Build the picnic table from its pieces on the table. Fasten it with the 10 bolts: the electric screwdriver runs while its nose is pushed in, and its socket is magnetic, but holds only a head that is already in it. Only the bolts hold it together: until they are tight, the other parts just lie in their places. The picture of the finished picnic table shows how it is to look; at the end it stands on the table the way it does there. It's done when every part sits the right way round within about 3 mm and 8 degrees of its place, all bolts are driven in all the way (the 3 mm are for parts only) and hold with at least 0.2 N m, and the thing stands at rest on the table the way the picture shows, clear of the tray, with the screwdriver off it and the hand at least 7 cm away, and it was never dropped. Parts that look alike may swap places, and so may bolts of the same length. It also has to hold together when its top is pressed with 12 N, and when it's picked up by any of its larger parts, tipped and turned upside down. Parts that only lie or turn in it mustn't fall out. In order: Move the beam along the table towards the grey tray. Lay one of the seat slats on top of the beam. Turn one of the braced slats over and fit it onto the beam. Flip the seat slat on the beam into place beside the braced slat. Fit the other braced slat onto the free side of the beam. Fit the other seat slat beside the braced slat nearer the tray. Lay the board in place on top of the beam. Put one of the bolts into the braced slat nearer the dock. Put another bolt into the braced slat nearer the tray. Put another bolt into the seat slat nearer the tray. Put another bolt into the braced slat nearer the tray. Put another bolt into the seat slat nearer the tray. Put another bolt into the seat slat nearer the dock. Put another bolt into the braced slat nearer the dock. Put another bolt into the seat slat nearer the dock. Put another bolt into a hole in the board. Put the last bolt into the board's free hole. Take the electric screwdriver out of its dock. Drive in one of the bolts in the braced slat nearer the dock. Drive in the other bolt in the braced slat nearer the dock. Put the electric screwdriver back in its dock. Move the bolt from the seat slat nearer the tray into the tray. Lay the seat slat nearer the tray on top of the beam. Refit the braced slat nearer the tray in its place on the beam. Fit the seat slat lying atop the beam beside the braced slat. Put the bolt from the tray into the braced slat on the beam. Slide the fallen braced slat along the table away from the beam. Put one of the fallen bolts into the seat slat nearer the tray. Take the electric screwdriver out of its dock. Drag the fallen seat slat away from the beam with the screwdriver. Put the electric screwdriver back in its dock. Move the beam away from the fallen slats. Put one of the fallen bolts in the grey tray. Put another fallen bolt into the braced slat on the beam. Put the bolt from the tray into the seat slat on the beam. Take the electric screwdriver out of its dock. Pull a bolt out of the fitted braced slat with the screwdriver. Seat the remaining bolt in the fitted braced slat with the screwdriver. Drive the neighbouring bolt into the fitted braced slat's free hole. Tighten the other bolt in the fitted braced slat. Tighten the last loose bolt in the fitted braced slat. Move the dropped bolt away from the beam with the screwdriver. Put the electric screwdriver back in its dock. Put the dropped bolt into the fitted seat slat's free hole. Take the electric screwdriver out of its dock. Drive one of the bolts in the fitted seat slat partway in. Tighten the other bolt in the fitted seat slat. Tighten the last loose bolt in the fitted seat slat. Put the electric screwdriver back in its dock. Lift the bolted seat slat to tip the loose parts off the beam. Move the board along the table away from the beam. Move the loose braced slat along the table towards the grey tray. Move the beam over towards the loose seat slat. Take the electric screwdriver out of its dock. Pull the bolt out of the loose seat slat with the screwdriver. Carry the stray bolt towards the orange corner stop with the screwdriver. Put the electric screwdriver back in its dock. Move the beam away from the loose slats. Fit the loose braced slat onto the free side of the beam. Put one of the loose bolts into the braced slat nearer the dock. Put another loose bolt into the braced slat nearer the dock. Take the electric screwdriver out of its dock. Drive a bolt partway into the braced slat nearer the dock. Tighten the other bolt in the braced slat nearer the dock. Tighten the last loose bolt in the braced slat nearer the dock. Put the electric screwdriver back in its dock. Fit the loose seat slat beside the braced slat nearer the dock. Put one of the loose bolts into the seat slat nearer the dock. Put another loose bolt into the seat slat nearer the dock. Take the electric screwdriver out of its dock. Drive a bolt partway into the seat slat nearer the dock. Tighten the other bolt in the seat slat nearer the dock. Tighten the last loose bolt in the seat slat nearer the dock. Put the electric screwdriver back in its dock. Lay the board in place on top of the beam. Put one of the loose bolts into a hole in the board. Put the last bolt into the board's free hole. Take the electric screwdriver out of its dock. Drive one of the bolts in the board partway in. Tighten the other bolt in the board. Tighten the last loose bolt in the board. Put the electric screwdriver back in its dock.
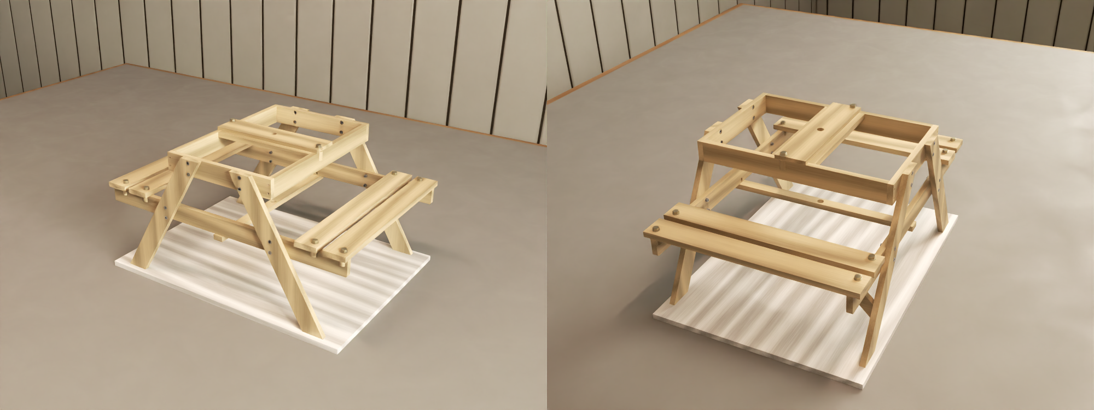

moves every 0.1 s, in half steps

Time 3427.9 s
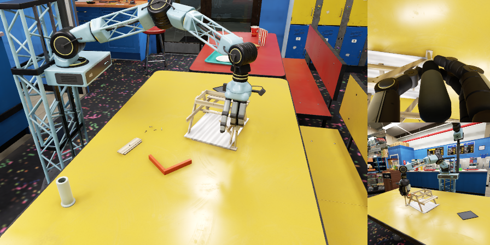C530 R552642514498600498458498409025t500478675i530518677m500526678r470595676e475546596

R503498504500546500500e506514510
R503496504498546499500
R502496505500542500500
R499496502501528498500
hold
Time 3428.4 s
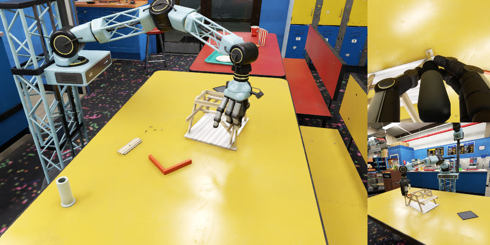C530 R553641515497600499428497431025t500478675i530518677m500526678r470595676e476549598

hold
hold
hold
hold
hold
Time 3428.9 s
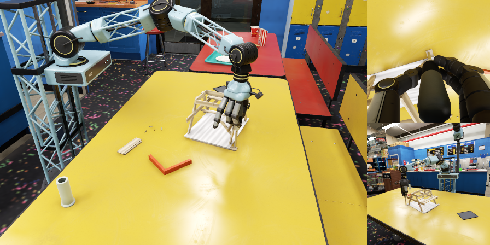C530 R553642515498600499427498432025t500478675i530518677m500526678r470595676e476549598

hold
hold
hold
hold
hold
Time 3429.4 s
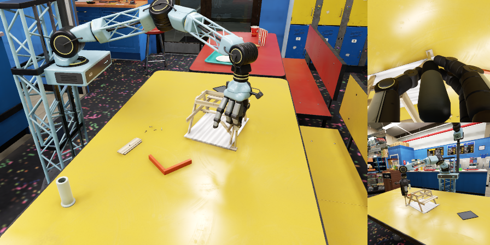C530 R553642515498600499427498432025t500478675i530518677m500526678r470595676e476549598

hold
hold
hold
hold
hold
